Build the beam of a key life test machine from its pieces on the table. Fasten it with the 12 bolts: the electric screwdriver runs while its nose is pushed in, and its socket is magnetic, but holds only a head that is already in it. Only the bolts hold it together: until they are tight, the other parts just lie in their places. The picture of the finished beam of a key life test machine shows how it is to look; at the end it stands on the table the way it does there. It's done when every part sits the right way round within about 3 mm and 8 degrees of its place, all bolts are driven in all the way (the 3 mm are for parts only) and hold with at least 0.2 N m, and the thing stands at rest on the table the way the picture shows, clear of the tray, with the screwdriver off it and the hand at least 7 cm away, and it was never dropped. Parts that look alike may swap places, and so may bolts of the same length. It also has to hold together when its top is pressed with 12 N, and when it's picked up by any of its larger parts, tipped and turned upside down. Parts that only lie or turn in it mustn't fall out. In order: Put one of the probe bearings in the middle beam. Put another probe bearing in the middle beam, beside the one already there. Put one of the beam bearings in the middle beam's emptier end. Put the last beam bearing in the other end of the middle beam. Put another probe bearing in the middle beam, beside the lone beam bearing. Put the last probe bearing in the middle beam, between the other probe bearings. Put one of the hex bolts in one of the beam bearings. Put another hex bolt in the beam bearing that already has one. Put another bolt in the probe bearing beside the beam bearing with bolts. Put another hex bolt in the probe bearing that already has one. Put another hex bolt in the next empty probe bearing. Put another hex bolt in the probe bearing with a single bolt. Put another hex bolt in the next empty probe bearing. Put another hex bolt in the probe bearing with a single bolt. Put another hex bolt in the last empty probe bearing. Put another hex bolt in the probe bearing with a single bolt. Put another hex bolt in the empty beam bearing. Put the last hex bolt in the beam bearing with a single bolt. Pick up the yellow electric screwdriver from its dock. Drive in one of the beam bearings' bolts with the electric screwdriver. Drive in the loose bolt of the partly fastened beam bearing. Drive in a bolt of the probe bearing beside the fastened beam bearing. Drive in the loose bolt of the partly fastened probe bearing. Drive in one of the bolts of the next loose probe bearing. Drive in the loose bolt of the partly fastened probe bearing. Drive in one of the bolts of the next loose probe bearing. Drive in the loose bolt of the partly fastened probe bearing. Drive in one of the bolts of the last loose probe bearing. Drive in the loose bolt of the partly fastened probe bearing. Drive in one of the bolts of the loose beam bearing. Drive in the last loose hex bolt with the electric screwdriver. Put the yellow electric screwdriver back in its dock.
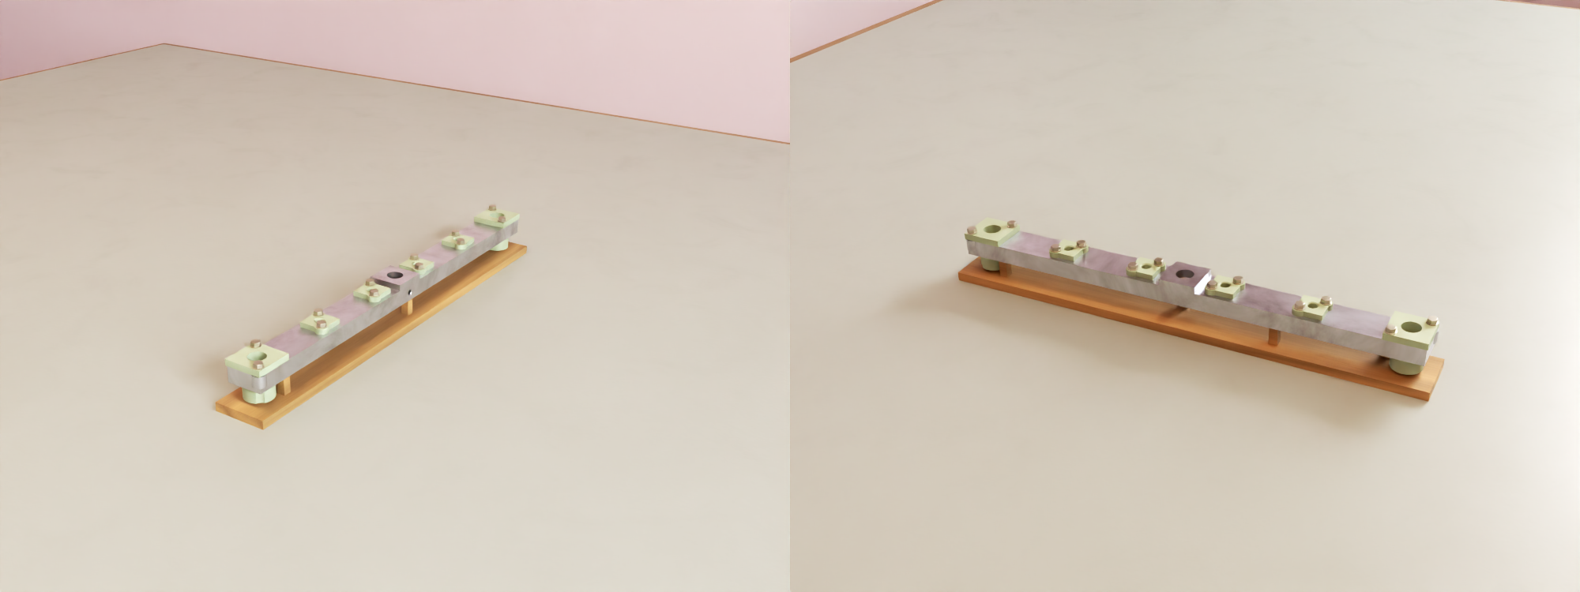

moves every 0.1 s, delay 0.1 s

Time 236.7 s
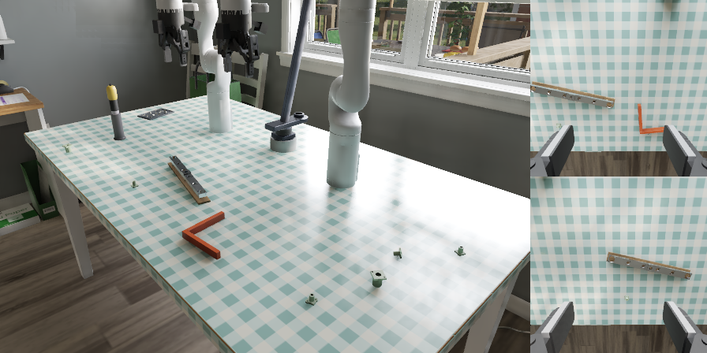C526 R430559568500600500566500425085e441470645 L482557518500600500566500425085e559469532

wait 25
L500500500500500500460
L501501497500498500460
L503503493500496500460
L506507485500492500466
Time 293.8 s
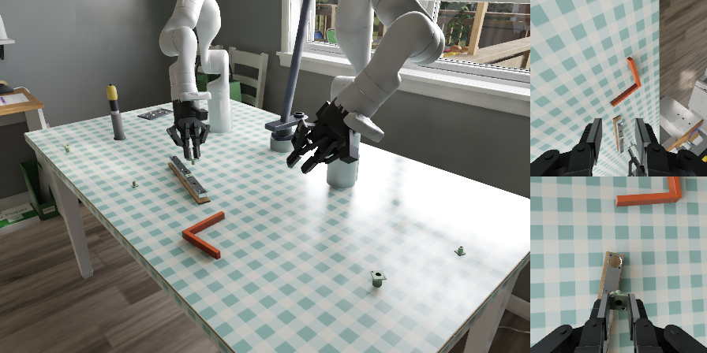C526 R447618517511595470421490440019e449489596 L522590440446583514418453467034e545480489

R498526505504504497500e496513483 L540520479494504485500
R500516501 L538521480494505485500
R501509501501501500500 L537523480494505485500
R500503501 L535525481494505485500
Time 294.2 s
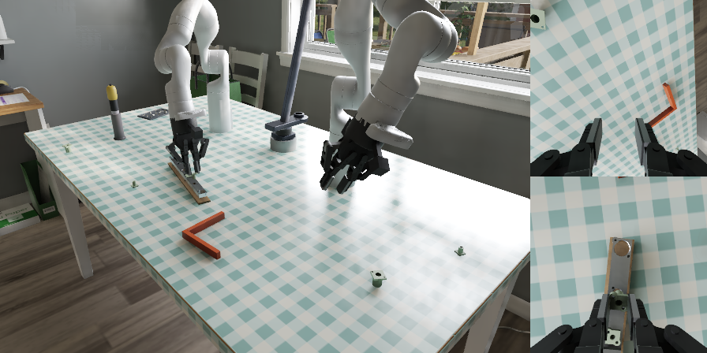C526 R446628519514596475418497444019e447493591 L539598431465593509408468477034e543482485

L533529482495505485500
L529532483495506486500
L525536486496505486500
L519537489496504487500
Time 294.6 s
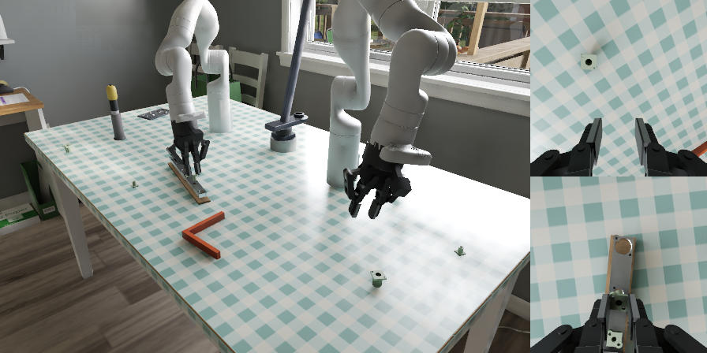C526 R446629519514596475417497444019e448493591 L553611424485599505402486485034e539487478

L513537492496504489500e479516485
L509532495497503492500
L505526498498502494500
L501517499
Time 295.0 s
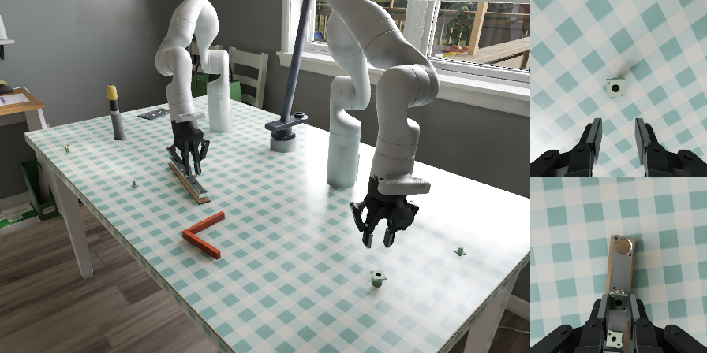C526 R446628519514596475417497444019e448493591 L558625420499600501400499490034e533493472

L499511500
hold
L500502501
hold
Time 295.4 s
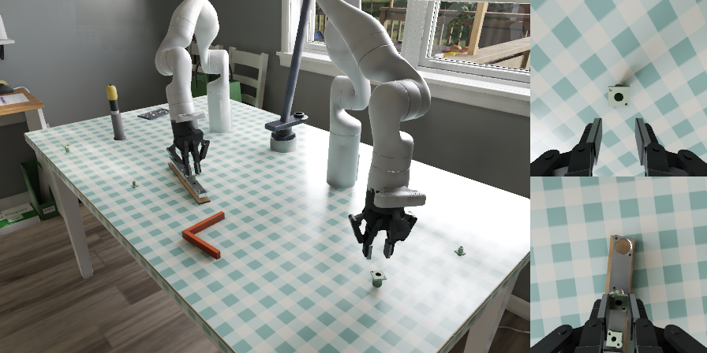C526 R446628519514596475417497444019e448493591 L558629420501600500400501491034e532494471

hold
hold
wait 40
L500500500500500500505
R500501500 L500502498
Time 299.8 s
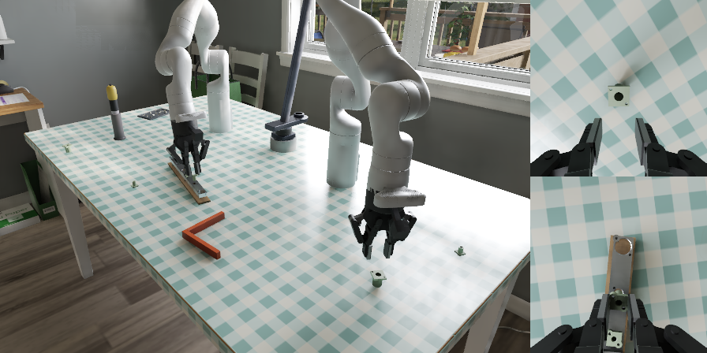C526 R446628519514596475417497444019e448493591 L558629420501600500400501491034e532494471

R500503500 L500505495
R500505500501499501500 L501510492
R500505501 L501513489
R500504500 L501514490
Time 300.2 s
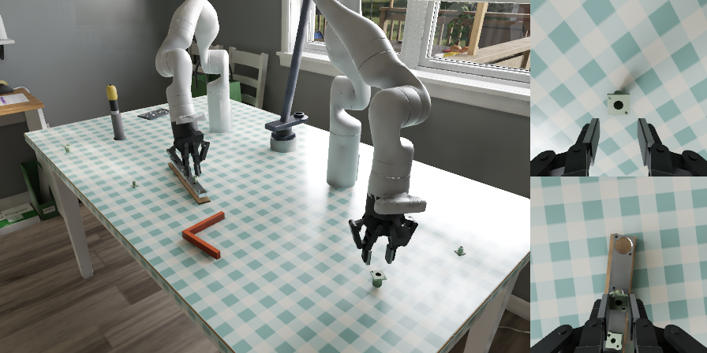C526 R446630519513596476418497443019e448494589 L559632417501600500400501491039e532497467

R500504500500500501500 L500513493
R500503501 L500511497
L500507498
hold
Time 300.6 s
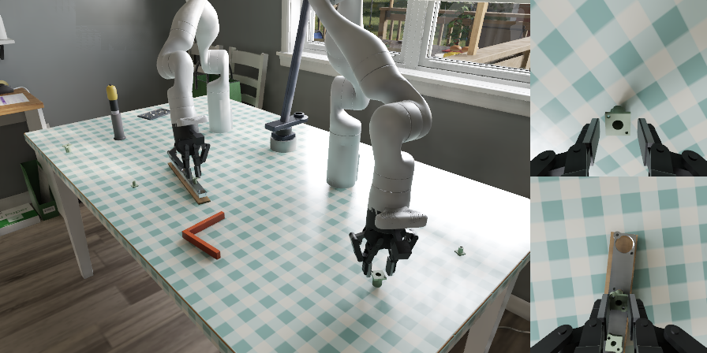C526 R446631520513596475418496443019e448495589 L558637415501600501400501491039e532501463

R500500501501500500500
R500501500505500502500
R501502498510500505500
R502502497513500507500
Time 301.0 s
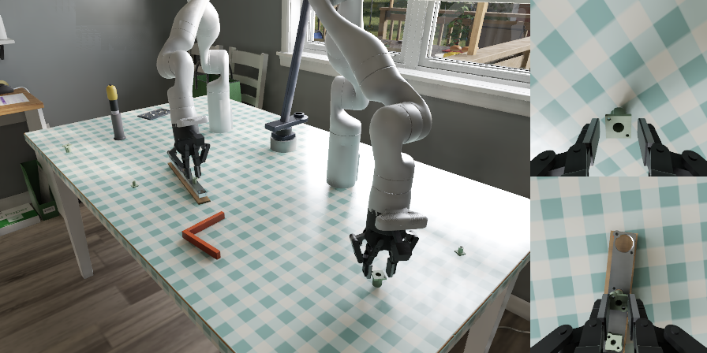C526 R446631519510598482418498443019e453497587 L559637415501600500400501491039e532501463

R502501497514500508500
R502501497512500507500
R501501497510499506500
hold
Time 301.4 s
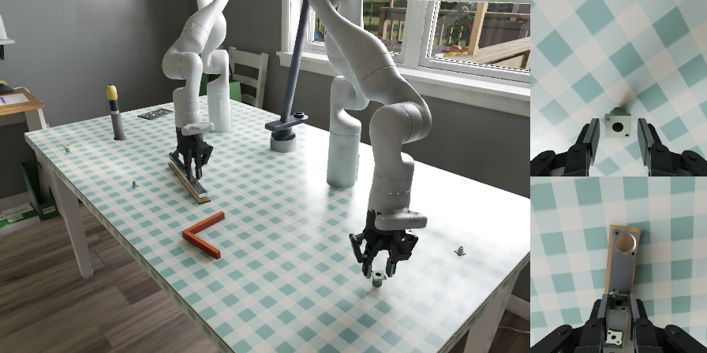C526 R447632518500600500418500443019e463505580 L558637415501600500400501491039e532500463

R501500499502500501500
R500500500
hold
hold
hold
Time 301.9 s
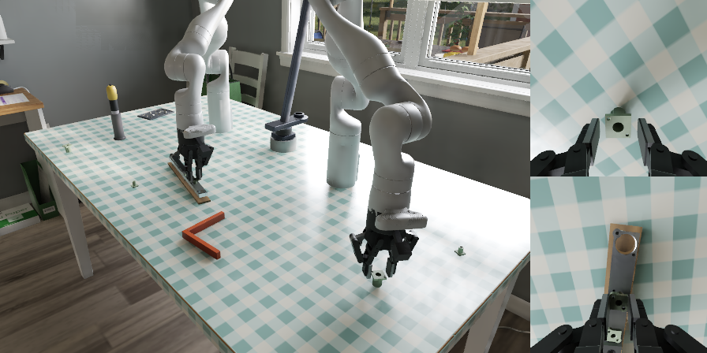C526 R447632518499600501418500442019e464506579 L559637415501600500400501491039e532501463

R500500500 L500500500500500500461
R500503500
R500505499
R500505499
R500502499
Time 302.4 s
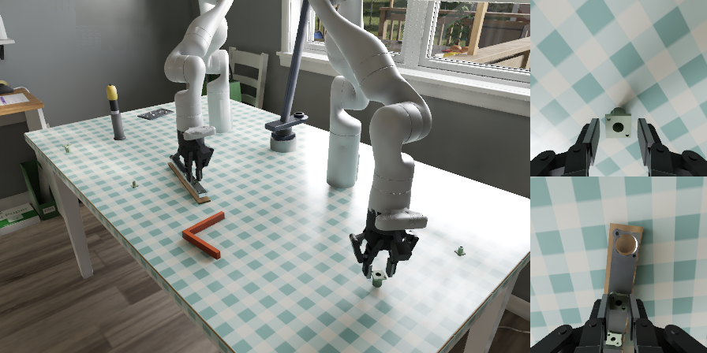C526 R447633518499600502418500443019e464507578 L559637415501600500400501491032e532501463

R500502500
hold
R500502500
R500502499
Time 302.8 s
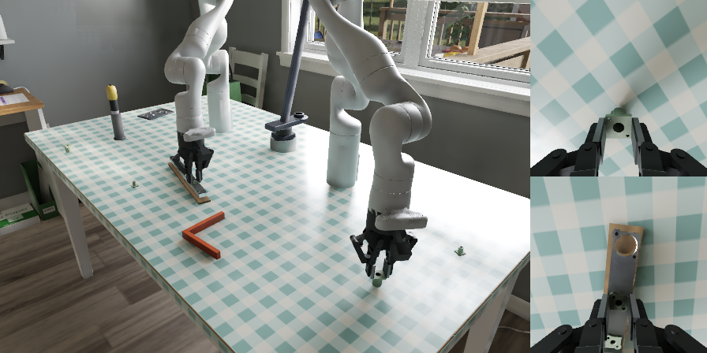C526 R447634518499600501418500443019e464507578 L559637415501600500400501491025e532501463

hold
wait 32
R500501500500500500515
R500501500500500500514
hold
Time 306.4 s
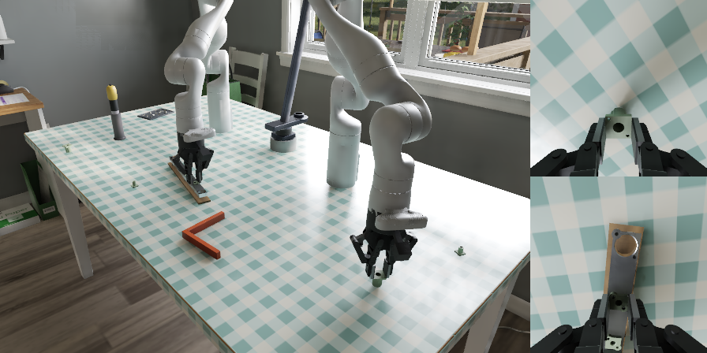C526 R447634518499600502418501443021e464507578 L559637415501600500400501491025e532501463

hold
hold
R500498500 L500498500
R500494500 L500495500
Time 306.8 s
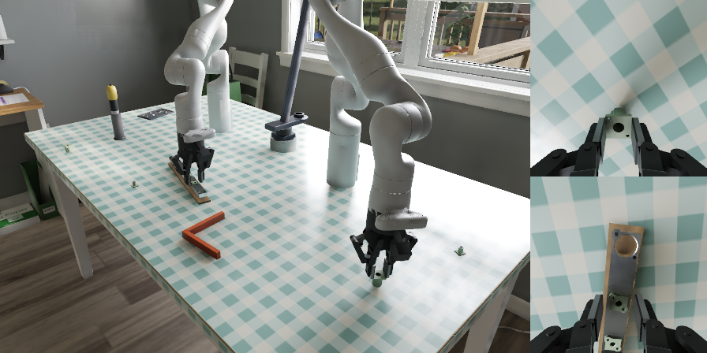C526 R447634518499600502418501443033e464507578 L559637415501600500400501491025e532500463

R497487501500501500500 L499488501500501500500
R494481503500503500505 L497482504500503500500
R488475508500505500500e499485513 L494475509500506500500
R483471513500506500500 L489472515501509500500
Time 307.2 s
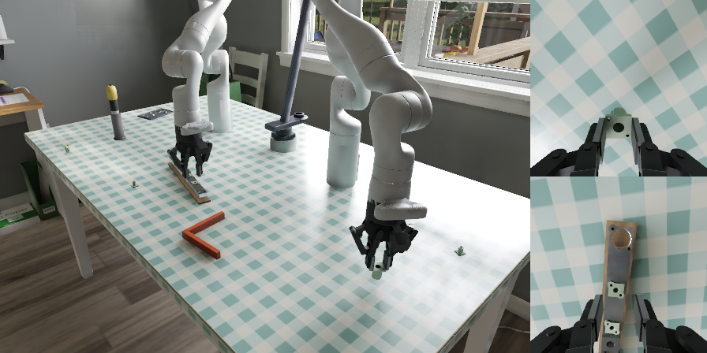C526 R444627520499600502416500446038e463503581 L557630417500600500400500495025e533496469

R475469516500508500497 L483471521501513500500
R468471521500510500500 L478473526502516500500
R462476524500511500500 L473476529502518501500
R462481525500511500500 L469479532502519501500
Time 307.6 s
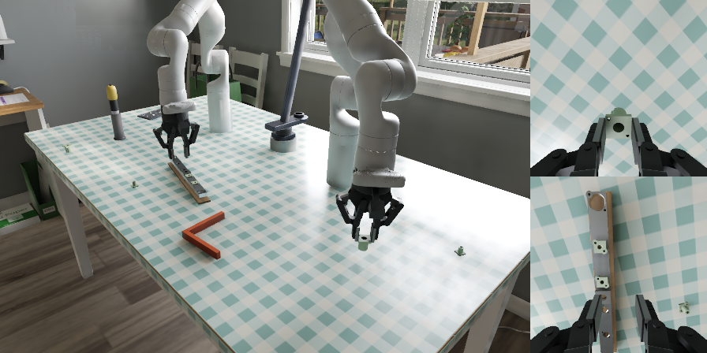C526 R432615528499600501409500458035e458494590 L549618427500600501402499517025e533486483

R461485526501510500500 L466484535501519501500
R461487526500510500500e487489513 L465487535501518501500
R460488526500510500500 L465490537502518501500
R460491527500510500500 L466490537501519501500
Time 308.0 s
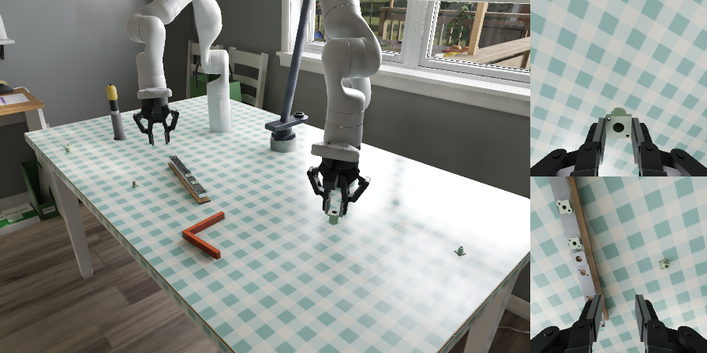C526 R415609539500600501404500472035e452489596 L534612442499600503410498543025e533479497

R459492526500510500500 L466491538501519501500
R459493526500510500500 L466492538501518501500
R459494526500510500500 L465494538502518501500
R460494526500510500500e486498505 L465495537501519502500
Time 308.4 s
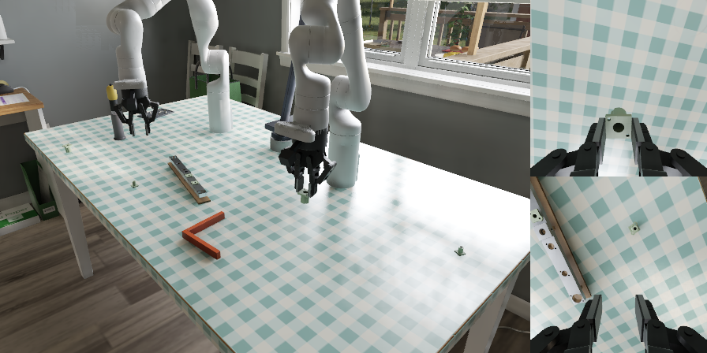C526 R398606550500600500401500486035e443486600 L520609458498600505425496566025e535474509

R459495526501510500500 L464495538501519502500
R458497526501510500500 L464495539501518502500
R457499527500511500500 L465495539501518502500
R459500527500510500500 L467496539501519502500
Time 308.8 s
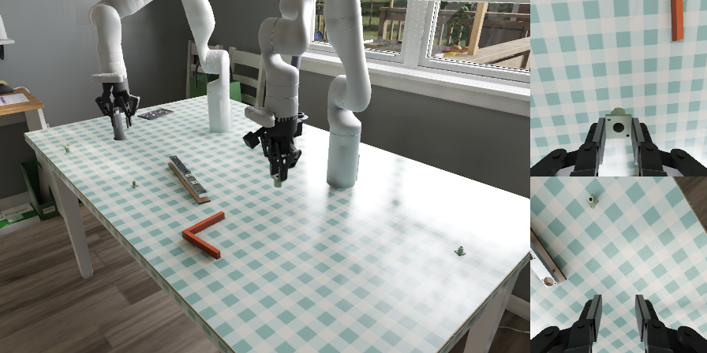C526 R380604561500600501400500502035e436487601 L505607474498600506446493584025e537472517

R460499527500510501500 L466496538501519502500e498499513
R459500527500510501500 L464497537501519503500
R458501527500510500500 L464497537501518503500
R458503528500510500500e474509499 L466499539501518503500
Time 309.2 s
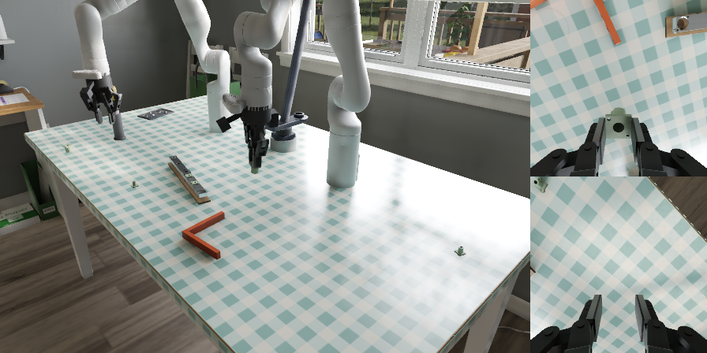C526 R362604573500600501401500516035e426488602 L490605490496600508472491595025e536472522

R459504527500510500500 L467499539501518503500
R459503527500510500500 L467499538501519503500
R458504528500510500500 L467499538501519503500
R459505527499510500500 L467501539501518503500
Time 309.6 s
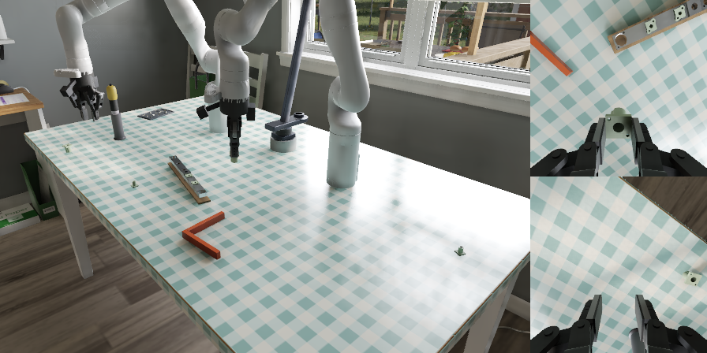C526 R345606584500600501405500531035e413493603 L476605507495599510499490599025e532473524

R460509526499510500500e469516501 L465501538501518503500
R460511526500511500500 L464501538501519503500
R462517525500511500500 L464502537500519503500
R464521524500511501500 L465502537500518504500
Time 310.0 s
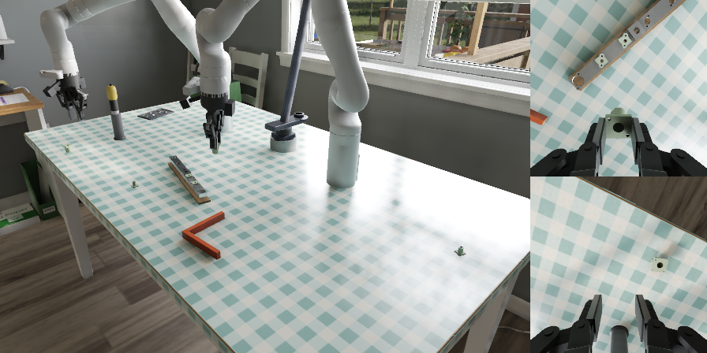C526 R328611595501600500411501545035e400500603 L461606522495599512527490596025e523475525

R470527521500509501500 L465502538500518504500
R476530516500507500500 L466503538501518504500e476510509
R484528512500506500500 L466506538501518503500
R490524507499504501500 L466509537500518504500
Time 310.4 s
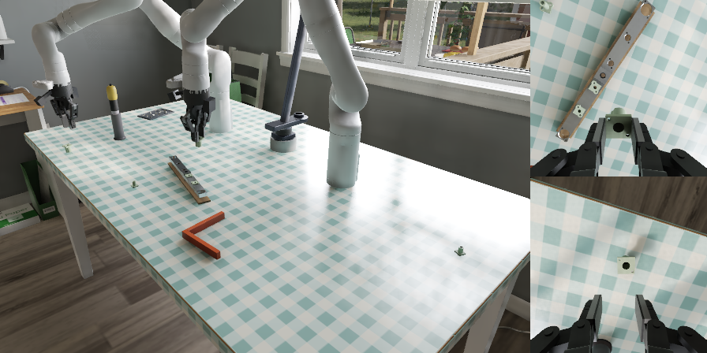C526 R318623603501600501417501555035e388509604 L446607538493599514552491585025e513480529

R496517503499502501500 L466511538500519504500
R499511502 L467511537500519504500
R500504499 L468514535500518504500
L470518533500518505500
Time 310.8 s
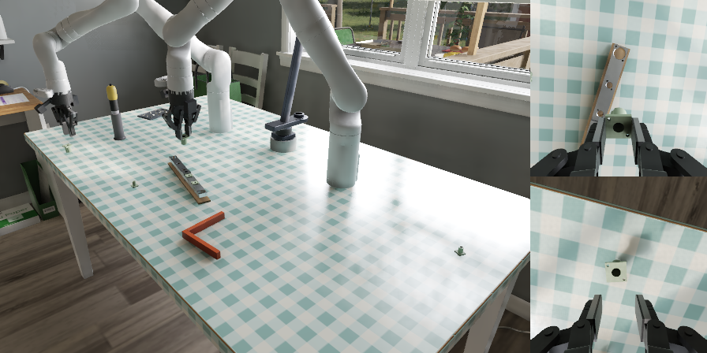C526 R316628604501600500418501557035e386511604 L432612554492598516573495568025e500487532

L474523529500516504500
R500500500 L479524523500514504500
L486524517500510503500
L490521511501507502500
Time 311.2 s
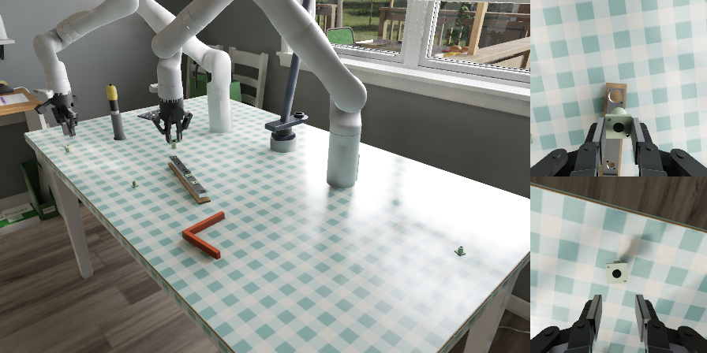C526 R316628604500600500418501557035e386511604 L422622564491598517586499551025e489495534

L495515506501504501500
L498510501
hold
hold
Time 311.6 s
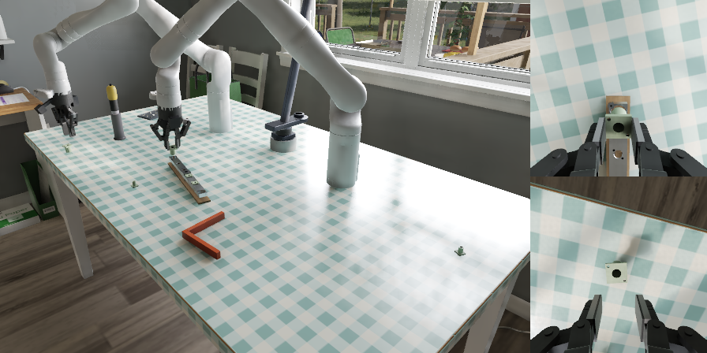C526 R316628604500600500418501557035e386511604 L421627566491598518588499548025e486498534

L500500499
hold
hold
L500500500
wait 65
R499501499500499500504 L500501500
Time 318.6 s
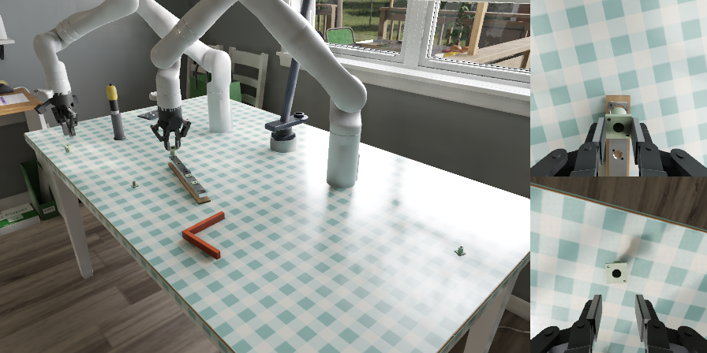C526 R316628604500600500418501557035e386511604 L421627566491598518588499548025e486498534

R498504496 L500503501
R496509493500498500500 L500505501
R495513491500497500500e495513492 L500505501
R495514492500497500500 L500504500
